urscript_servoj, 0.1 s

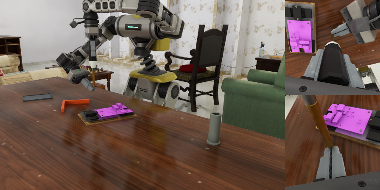R joints 38 31 -48 96 -86 74 -63, 394 -13 854, -21 77 -60, 97 26 0, 2. L joints 109 15 -95 97 -71 88 50, 391 0 1027, -1 0 -100, -51 -86 0, 34. Torso joints 390. Base. Camera 1193 1008 1194, -73 -63 -28, -66 75 2
servoj([0.6574, 0.5402, -0.8401, 1.6715, -1.5030, 1.2869, -1.1076]) # right
rq_move(251) # right
servoj([1.9110, 0.2653, -1.6561, 1.6921, -1.2419, 1.5394, 0.8693]) # left
rq_move(176) # left
set_torso([0.390])
set_base([0.000, 0.000, 0.0000])

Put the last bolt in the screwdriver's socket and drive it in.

servoj([0.6570, 0.5409, -0.8384, 1.6728, -1.5001, 1.2867, -1.1086]) # right
rq_move(255) # right
servoj([1.9262, 0.2649, -1.6712, 1.6912, -1.2282, 1.5267, 1.0640]) # left
rq_move(252) # left
set_base([0.000, 0.000, 0.0001])
